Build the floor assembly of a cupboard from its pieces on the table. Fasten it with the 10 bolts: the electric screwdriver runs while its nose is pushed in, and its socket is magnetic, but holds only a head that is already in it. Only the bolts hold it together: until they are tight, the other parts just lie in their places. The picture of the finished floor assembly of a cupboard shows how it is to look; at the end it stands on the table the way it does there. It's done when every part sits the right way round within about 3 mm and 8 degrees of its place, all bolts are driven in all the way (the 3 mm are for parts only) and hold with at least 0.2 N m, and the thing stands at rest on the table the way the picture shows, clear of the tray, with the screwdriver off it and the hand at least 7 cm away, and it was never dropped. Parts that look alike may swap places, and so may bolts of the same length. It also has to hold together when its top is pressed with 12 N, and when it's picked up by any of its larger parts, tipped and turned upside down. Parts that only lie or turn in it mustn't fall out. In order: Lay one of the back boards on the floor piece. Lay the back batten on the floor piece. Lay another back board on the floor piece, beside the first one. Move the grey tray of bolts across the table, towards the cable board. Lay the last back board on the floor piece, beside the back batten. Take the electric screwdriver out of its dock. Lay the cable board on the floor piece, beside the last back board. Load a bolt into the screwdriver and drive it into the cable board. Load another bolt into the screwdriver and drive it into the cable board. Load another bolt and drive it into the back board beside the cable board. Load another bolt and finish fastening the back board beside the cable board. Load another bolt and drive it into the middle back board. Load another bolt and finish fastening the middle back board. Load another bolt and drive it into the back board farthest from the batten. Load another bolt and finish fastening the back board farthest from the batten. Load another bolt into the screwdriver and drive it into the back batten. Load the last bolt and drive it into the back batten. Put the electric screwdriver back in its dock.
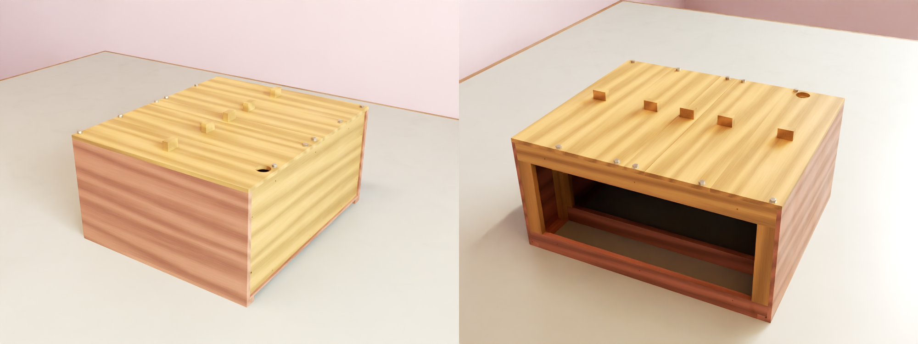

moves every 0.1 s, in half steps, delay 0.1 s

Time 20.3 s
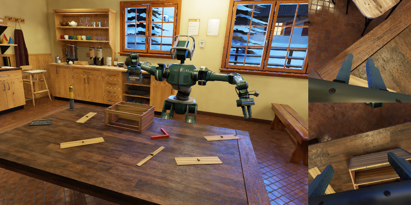C515 R458571688502600501595498468110e441535757 L661602555516589458408498462028e667552653

R495496503e501490502
hold
hold
hold
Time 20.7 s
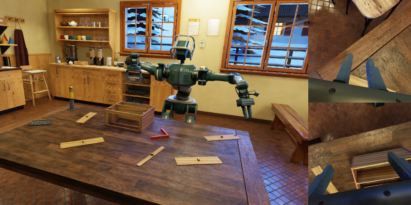C515 R457570688501600501595500467110e441534758 L661602555516589458408498462028e667552653

hold
hold
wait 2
R500506500 L500504500e498510499
R500516500 L500516500
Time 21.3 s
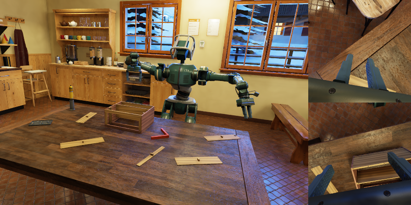C515 R457571688501600501595500467110e441535758 L661603555516589458408498462028e667552653

R500530500e500526500 L500532500e499534498
R500542500e500538500 L500544500e499548498
R500556500e500556500 L502558501e500560500
R500560500e500562500 L500560500e498562499
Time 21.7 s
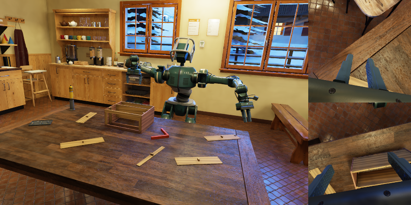C515 R457580688501600501595500467110e441543758 L661612555516589458408498461028e667561652

R500564500e502566501 L500564500e498566499
R500568500e504568501 L500568500e498568499
R500566500e506568500 L500566500e498566499
R500560500e508564500 L500560500e498560499
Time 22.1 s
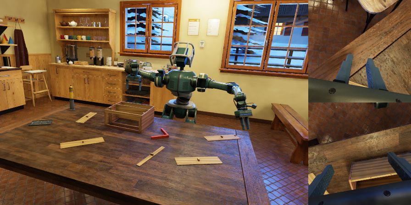C515 R457594688501600501595500467110e440557758 L661626555516589458408498461028e667576652

R500550500e510556501 L499550502e498552499
R500540500e512544501 L499540502e498542499
R500528500e512530501 L500528500
Re512516501
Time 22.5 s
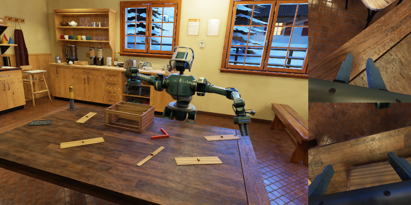C515 R457603688501600501595500467110e440566758 L661635555516589458408498462028e667585653

Le496498499
L500498500
R500500500
hold
